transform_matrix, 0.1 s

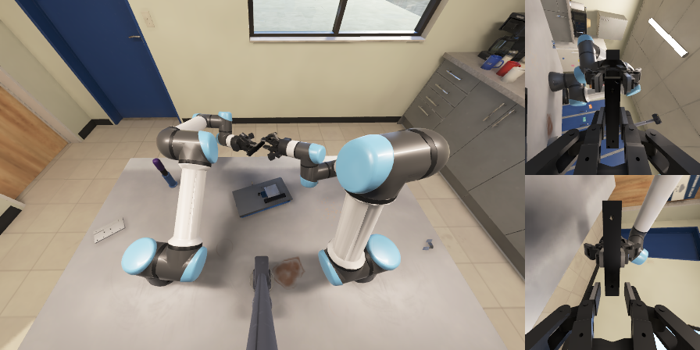R 564 -29 1011, 60 72 -34, 23 26 94, 35. L 560 32 995, -60 -72 34, 23 26 94, 20. Camera -86 -1 1616, 60 -1 -80, -1 -100 0
right matrix: -0.766 0.228 0.601 0.564 0.642 0.259 0.721 -0.029 0.009 0.939 -0.345 1.011; gripper: 0.035
left matrix: 0.764 0.229 -0.603 0.560 -0.645 0.257 -0.720 0.032 -0.010 0.939 0.344 0.995; gripper: 0.020

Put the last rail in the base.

right matrix: -0.766 0.224 0.602 0.564 0.643 0.256 0.722 -0.029 0.008 0.940 -0.340 1.011
left matrix: 0.764 0.230 -0.603 0.560 -0.645 0.258 -0.719 0.032 -0.010 0.938 0.346 0.995; gripper: 0.000
